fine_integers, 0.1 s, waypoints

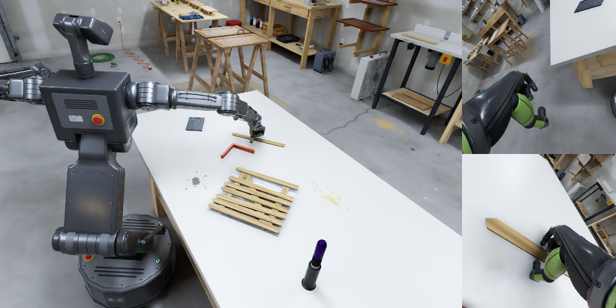R 387 -677 -5, 0 1 -100, 95 -32 0, 22, tips 16 21 106, 17 73 107, 6 43 74, -10 40 66, -22 39 59. L 397 291 173, 0 0 -100, -82 57 0, 25, tips 17 -19 106, 17 -75 108, 6 -44 75, -10 -40 66, -21 -39 60. Base. Camera -1058 -555 942, 81 0 -59, 3 -100 4
38658,-67708,-456,-25509,-18290,-100,2245,1618,2066,10626,1659,7293,10691,629,4330,7390,-972,4001,6603,-2155,3943,5918,39690,29065,17321,14621,-27799,-20,2519,1680,-1907,10623,1653,-7470,10788,630,-4382,7452,-965,-4048,6643,-2130,-3928,5992,0,0,0

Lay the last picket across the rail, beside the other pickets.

38638,-67711,-503,-25543,-18233,-83,1375,1718,2728,10481,1757,6728,10575,629,4330,7091,-972,4001,6303,-2055,3943,5618,39725,29038,17325,14583,-27730,15,2517,1682,-1888,10622,1638,-7448,10816,630,-4378,7505,-966,-4051,6649,-2125,-3927,5998,-9,9,4
